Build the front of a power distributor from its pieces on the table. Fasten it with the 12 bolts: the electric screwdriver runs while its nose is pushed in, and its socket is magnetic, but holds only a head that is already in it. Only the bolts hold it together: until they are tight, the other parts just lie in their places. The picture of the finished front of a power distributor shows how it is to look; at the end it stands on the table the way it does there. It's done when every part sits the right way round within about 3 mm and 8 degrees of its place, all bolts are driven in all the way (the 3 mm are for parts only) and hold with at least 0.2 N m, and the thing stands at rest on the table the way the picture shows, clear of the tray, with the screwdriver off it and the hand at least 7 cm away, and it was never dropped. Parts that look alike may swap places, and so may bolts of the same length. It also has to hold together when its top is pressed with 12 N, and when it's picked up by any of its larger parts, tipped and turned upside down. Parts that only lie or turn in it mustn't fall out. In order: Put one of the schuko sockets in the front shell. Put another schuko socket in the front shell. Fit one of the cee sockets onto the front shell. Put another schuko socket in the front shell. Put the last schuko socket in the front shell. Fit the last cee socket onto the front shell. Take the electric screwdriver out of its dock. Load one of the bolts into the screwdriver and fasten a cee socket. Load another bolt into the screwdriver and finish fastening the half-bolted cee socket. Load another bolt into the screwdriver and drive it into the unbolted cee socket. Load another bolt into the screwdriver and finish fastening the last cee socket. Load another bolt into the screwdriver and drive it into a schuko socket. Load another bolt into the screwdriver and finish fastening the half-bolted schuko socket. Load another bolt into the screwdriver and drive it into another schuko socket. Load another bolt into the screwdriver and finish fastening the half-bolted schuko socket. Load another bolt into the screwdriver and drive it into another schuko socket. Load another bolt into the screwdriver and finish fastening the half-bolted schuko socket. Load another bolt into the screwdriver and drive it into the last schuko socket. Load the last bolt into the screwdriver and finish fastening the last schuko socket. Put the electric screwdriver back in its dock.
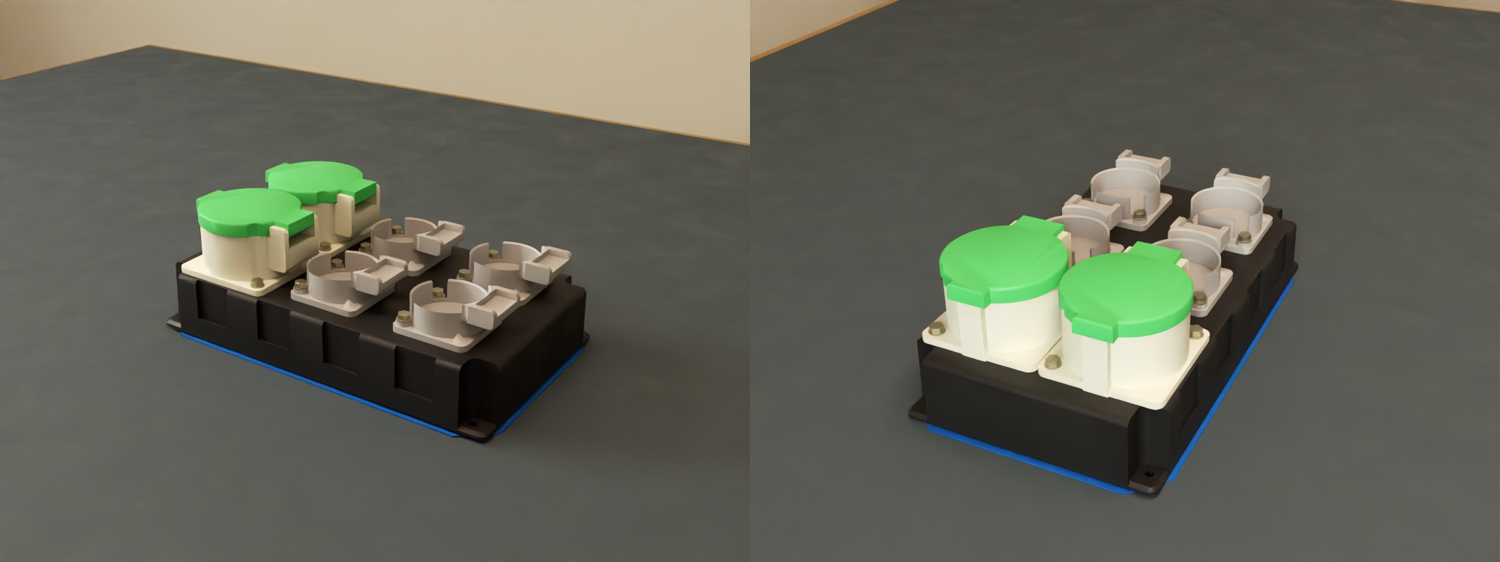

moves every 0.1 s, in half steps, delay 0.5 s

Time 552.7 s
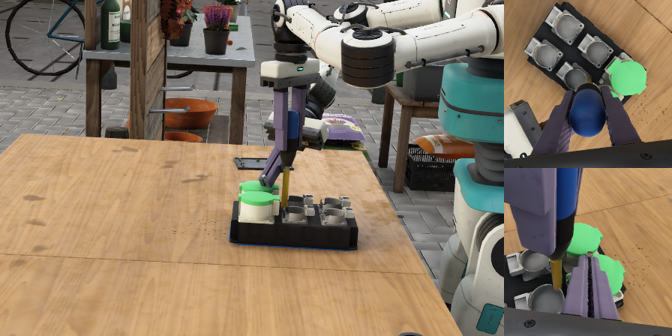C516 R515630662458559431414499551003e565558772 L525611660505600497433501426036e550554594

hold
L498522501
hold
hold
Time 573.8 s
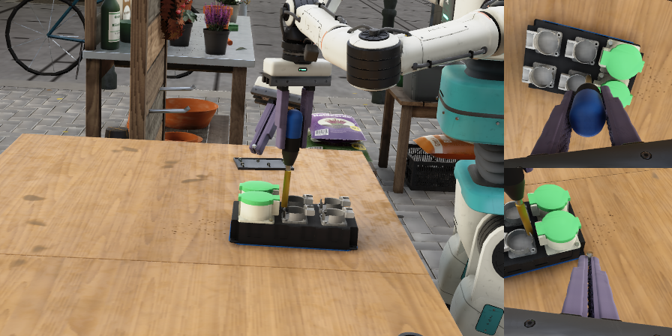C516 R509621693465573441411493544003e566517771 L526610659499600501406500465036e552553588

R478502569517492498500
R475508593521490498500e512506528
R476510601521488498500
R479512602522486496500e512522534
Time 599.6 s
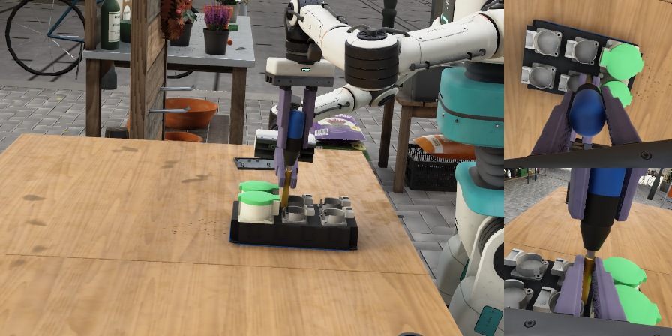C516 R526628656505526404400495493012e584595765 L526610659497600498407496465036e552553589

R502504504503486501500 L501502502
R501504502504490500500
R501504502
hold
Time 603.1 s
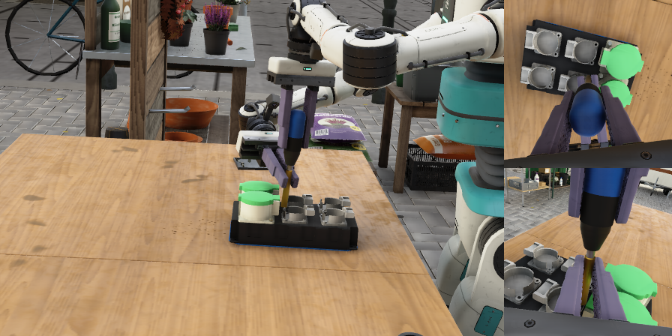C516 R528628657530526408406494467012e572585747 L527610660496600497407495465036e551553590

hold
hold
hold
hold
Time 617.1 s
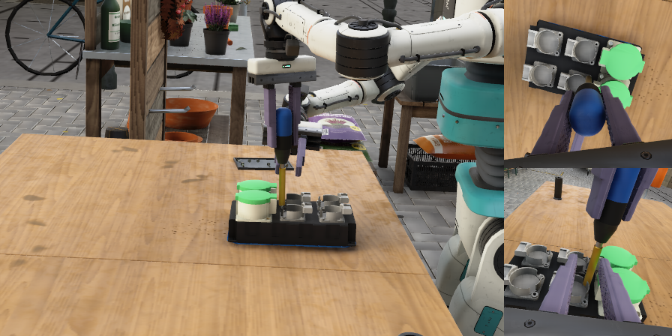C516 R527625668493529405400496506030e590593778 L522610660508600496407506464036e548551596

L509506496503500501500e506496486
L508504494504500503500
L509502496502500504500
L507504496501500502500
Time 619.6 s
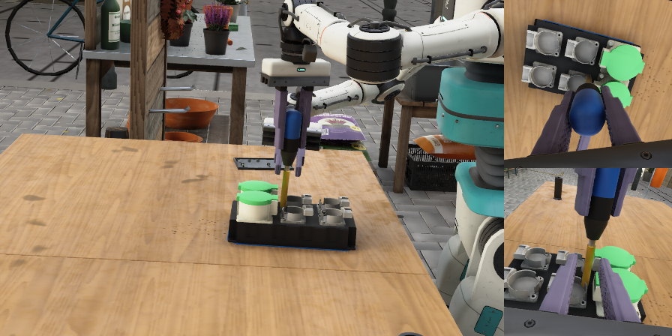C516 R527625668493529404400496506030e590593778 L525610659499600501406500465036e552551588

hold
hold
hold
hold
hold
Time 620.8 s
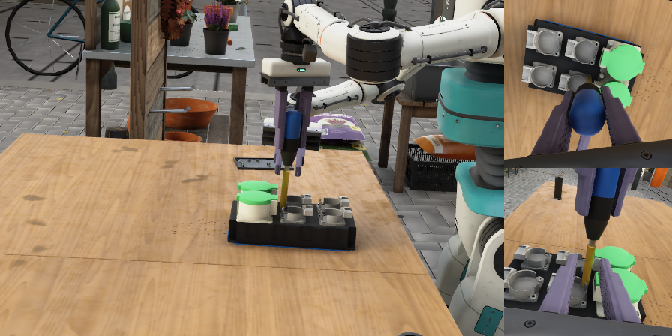C516 R527625668493529404400496506030e590593778 L525610659499600501406500465036e552551588

hold
hold
hold
hold
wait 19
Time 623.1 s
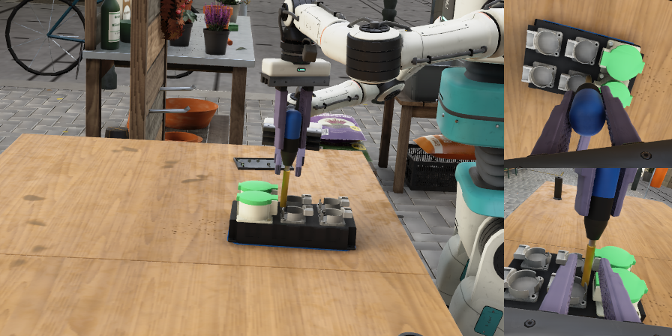C516 R527625668493529404400496506030e590593778 L525610659499600501406500465036e552551588

hold
hold
hold
hold
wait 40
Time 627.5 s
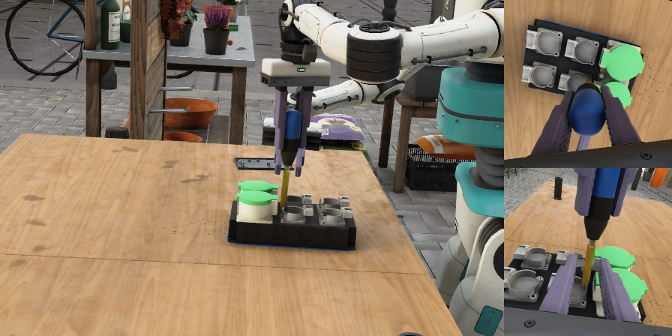C516 R527625668493529404400496506030e590593778 L525610659499600501406500465036e552551588

hold
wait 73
Re492488506
Re482474513
R500500500e478466518
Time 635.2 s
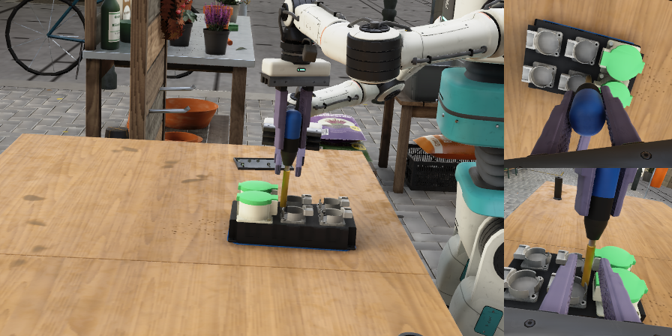C516 R527625668493529404400496506030e590593778 L525610659499600501406500465036e552551588

Re477464516
Re475464512
Re476466510
R499500498500502500494e482470509
R498500496498510501500
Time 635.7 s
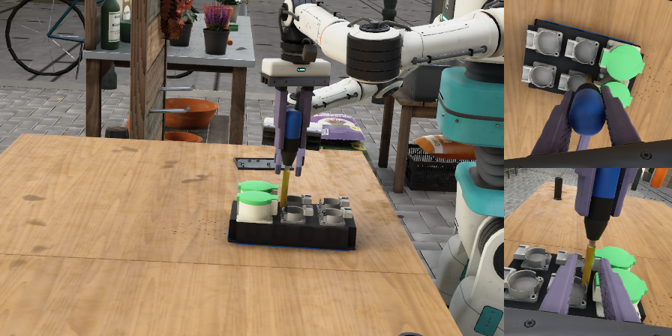C516 R527625668493529404400496506030e588591779 L525610659499600501406500465036e552550588

R499502494498518501500
R503506487499528503500
R503504483497534504500
R503504483497536504500
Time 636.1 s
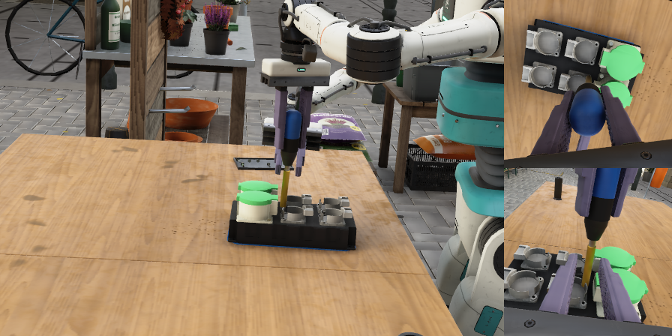C516 R527625668493529404400496506030e583583782 L525610659499600501406500465036e552551588

R501504484499536503500
R496504484499538503500
R495504485499538503500e510526479
R493504486499536503500
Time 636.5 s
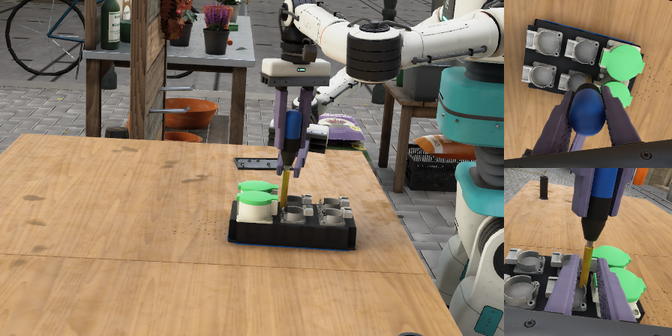C516 R526625666480528406402495519024e585583785 L525610659499600501406500465036e552551588

R492504488499536503500
R490504489497538504500
R488504490497538504500e516546447
R487504491499538503500
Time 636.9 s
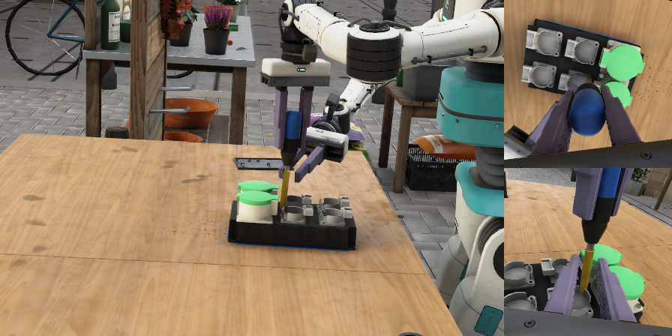C516 R527626662454526415411493546024e588586785 L525610659499600501406500465036e552551588

R486502494499538503500
R486502498499538503500
R488502499499536503500
R492502502499536503500
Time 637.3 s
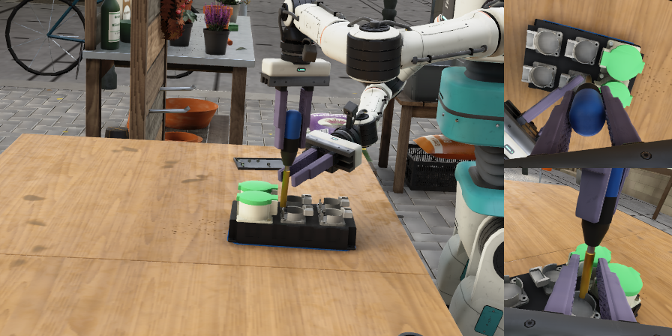C516 R525627660432524430427492568024e592595777 L525610659499600501406500465036e552550588

R496500504499536503500
R499500503499530503500
R501500502499522503500
hold
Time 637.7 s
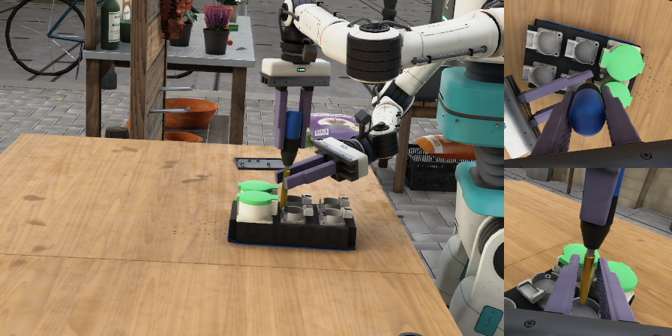C516 R522628658415522452449492586024e595604764 L525610659499600501406500465036e552551588

R500500500500504500500
hold
R499500498500500500476
hold
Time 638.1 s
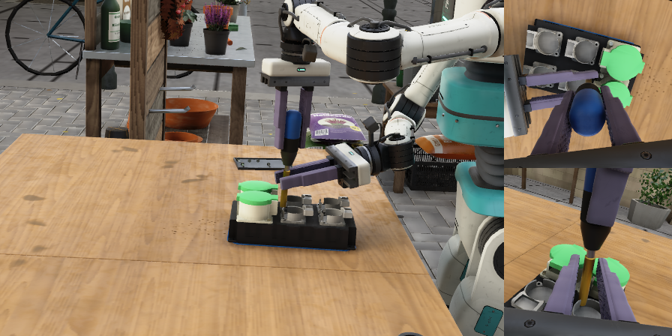C516 R521628659405519474472492596024e600609749 L525610659499600501406500465036e552550588

hold
R500500500
hold
hold
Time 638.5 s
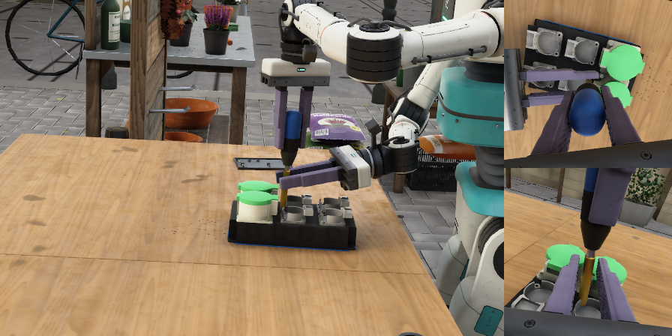C516 R521628659404519480478492597024e601610746 L525610659499600501406500465036e552550588

hold
hold
hold
hold
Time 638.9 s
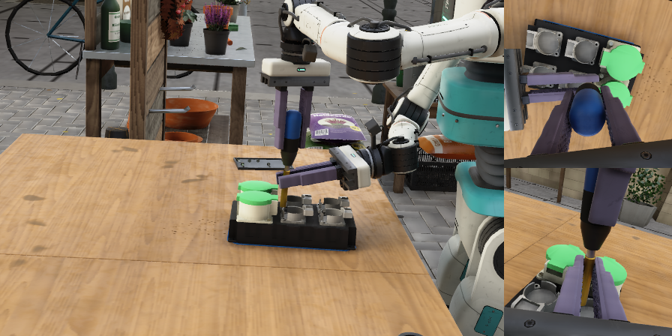C516 R521628659404519479478492597012e601610746 L525610659499600501406500465036e552551588

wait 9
R502500499500494500500
R501500497500486500500
R501500497500478500500 L504504498498500501500
R502500495500470500500 L504502500
R502500495500466500500 L504502500498500501500
R502500495500464500500 L504504500498500501500
R502500495500464500500 L504504500498500501500
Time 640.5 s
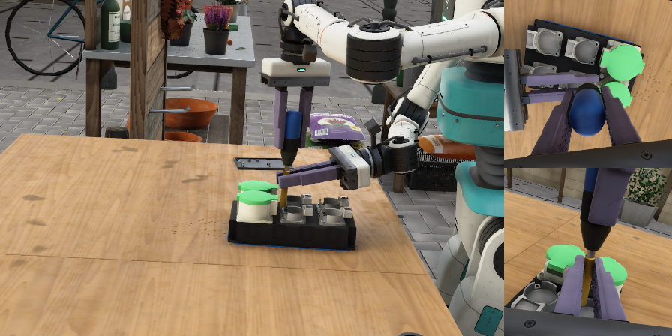C516 R521628659404519478476492597012e601610747 L525610658499600501406500465036e552551588

R503500496500466500500 L503502501496500500500
R503500496498466501500 L503502501
R503498496500466500500 L504502500496500500500
R504498498500466500500
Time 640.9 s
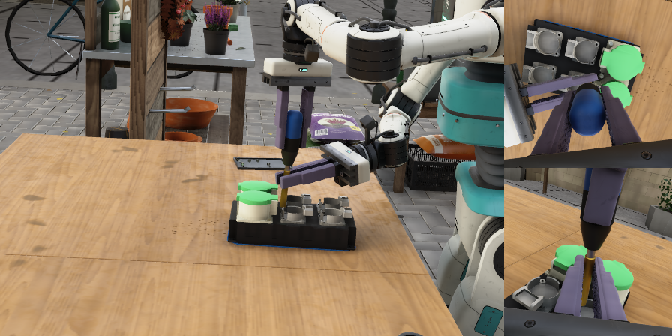C516 R521628658411519458456492589012e597606759 L526610659498600500406498465036e552550588

R504498498500466500500 L503502501496500500500
R504498498500466500500 L503502501494500501500
R504498496501466502500
R504498498501466502500 L504502500
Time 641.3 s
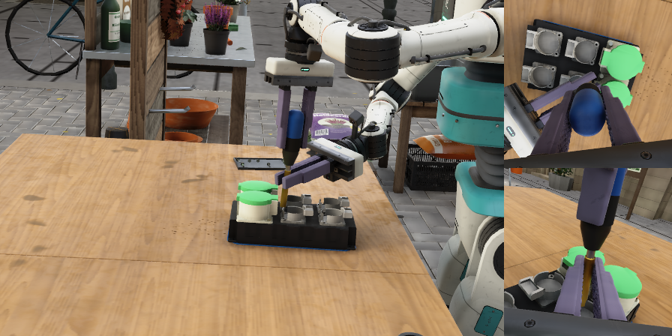C516 R522628657426519436433492574012e593599771 L526610659497600499406496465036e552550588

R504498498501466502500 L504502500496498500500
R504500498500468500500 L503502501494500501500
R504500498500468500500 L503502501
R504500498500466500500 L503502501495500498500
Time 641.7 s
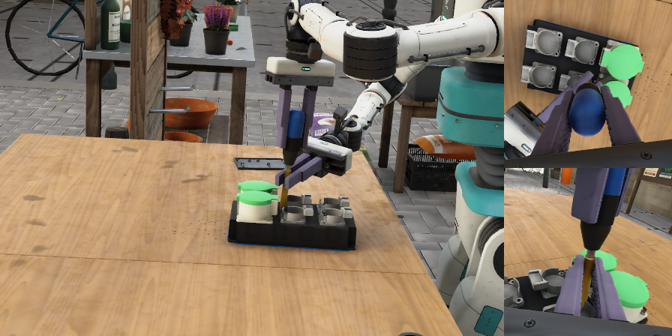C516 R523628657446519418416492553012e592595777 L526610660496600497407495465036e551550590

R504500500500466500500 L503502501495500498500
R504500500500466500500 L503502501495500498500
R504500500501466502500 L503502501495500498500
R503500501501466502500 L500502500495500498500
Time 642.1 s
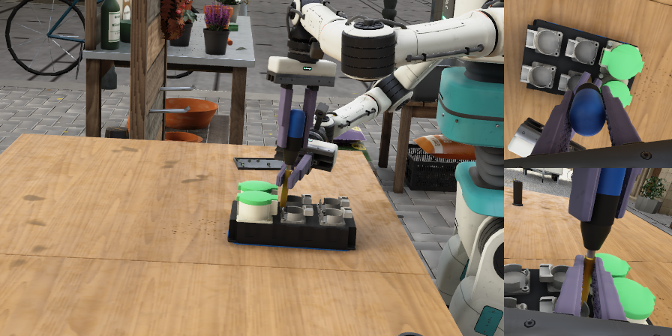C516 R524628657470519406405492529012e595599773 L526610660495600495407493464036e550550591

R503500501502466499500 L500502500494500496500
R503500501501470502500
R502500499501478502500 L502502499495500498500
R502500499501486502500 L502502499
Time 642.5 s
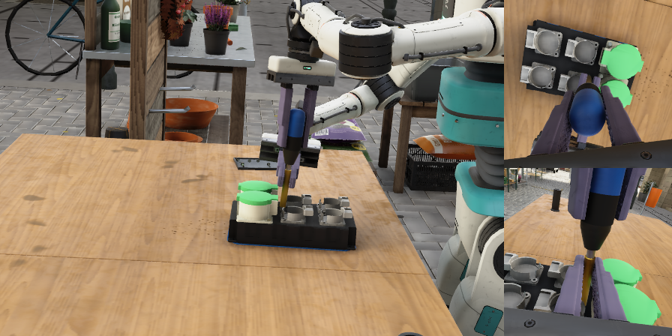C516 R526628657496519402400492502012e587596766 L526610661495600493407493465036e549550593

hold
hold
hold
hold
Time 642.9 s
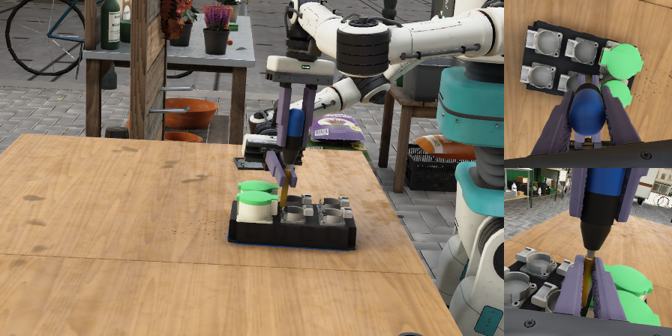C516 R527627657522518404403492476012e576589752 L526610661495600491407493465036e549550595

R499500498
R499500498501500502514
R499500498501500502512
hold
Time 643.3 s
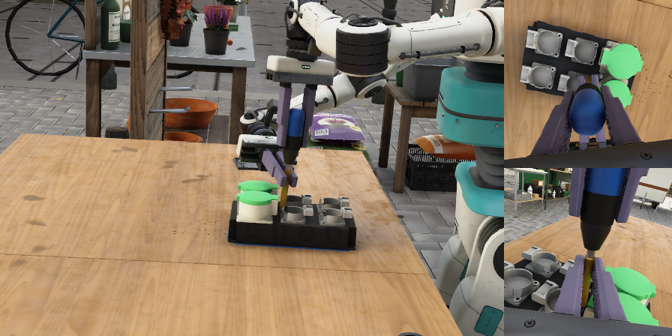C516 R527627657528518406405492470012e573586747 L526610661495599491407492465036e548549595

hold
hold
hold
hold
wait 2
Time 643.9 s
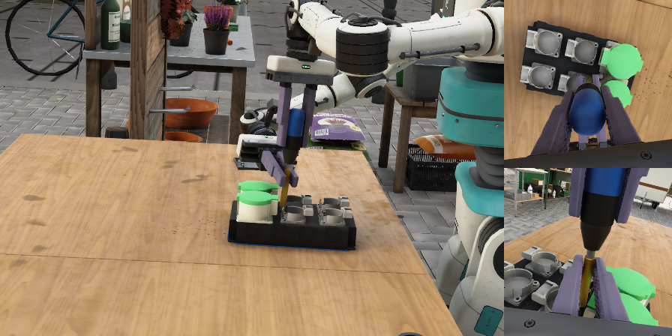C516 R527627657528518406405492470025e573586747 L526610662495599491407492465036e548549595

hold
hold
hold
hold
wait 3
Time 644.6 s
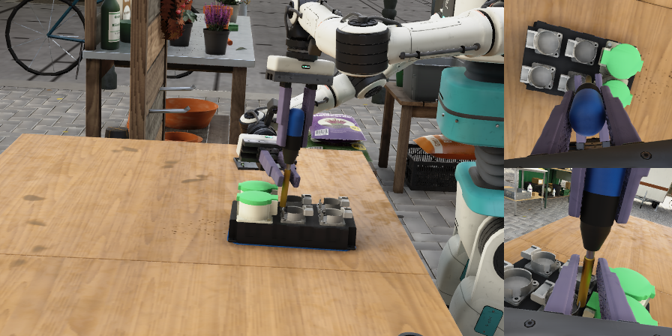C516 R527627657528519406405491470024e573586747 L526610661495599491407492465036e548549595

hold
hold
hold
hold
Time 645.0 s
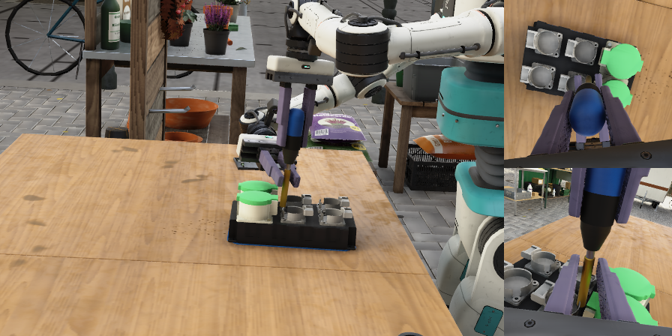C516 R527627657528519406405491470024e573586747 L526610661496599491407493465036e548549595

hold
hold
hold
hold
hold
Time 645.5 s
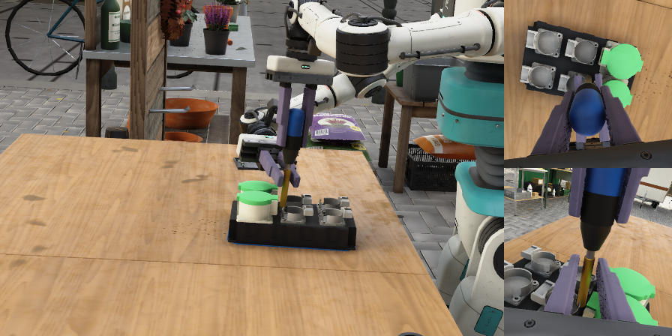C516 R527627657528519406405491470024e573586747 L526610661496599491407493465036e548549595

hold
hold
hold
hold
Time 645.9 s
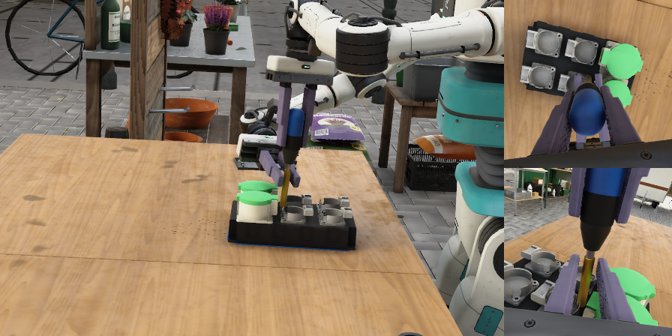C516 R527627657528519406405491470024e573586747 L526610662495599491407492465036e548549595

hold
hold
hold
hold
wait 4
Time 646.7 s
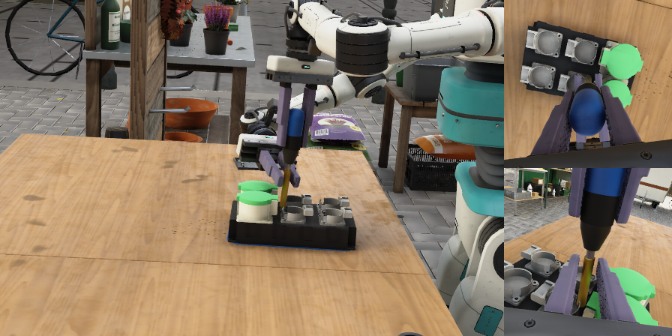C516 R527627657528519406405491470024e573586747 L526610661495599491407492465036e548549595

hold
hold
hold
hold
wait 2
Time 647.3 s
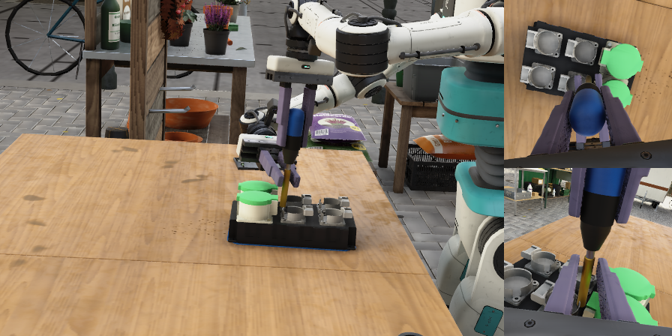C516 R527627657528519406405491470024e573586747 L526610662496599491407492465036e548549595

hold
hold
hold
hold
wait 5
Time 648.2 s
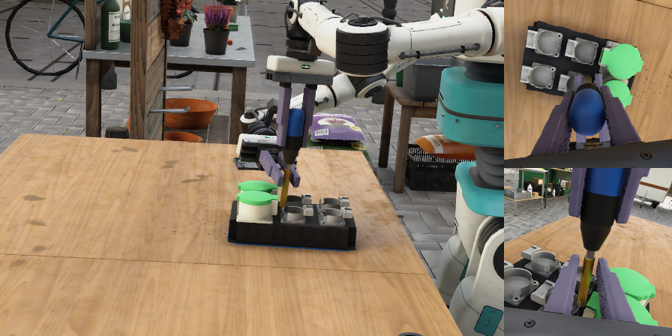C516 R527627657528519406405491470024e573586747 L526610661496599491407492465036e548549595

hold
hold
hold
hold
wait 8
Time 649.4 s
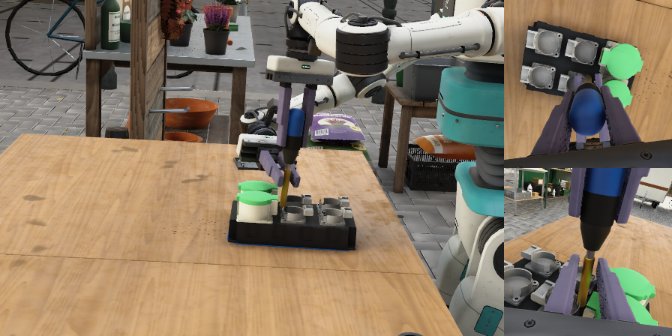C516 R527627657528519406405491470024e573586747 L526610661496599491407492465036e548549595

hold
hold
hold
hold
hold
